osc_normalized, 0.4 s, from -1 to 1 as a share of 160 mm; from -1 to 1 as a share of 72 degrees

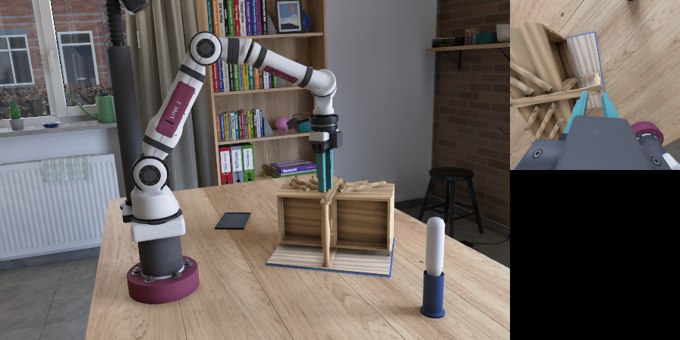R 409 -48 216, 0 0 -100, -76 -65 -1, 26. Camera -18 -1036 523, 24 94 -23, 96 -26 -6

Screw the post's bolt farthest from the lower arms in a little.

[-0.019, -0.024, -0.024, 0.000, 0.003, 0.487, 0.34]
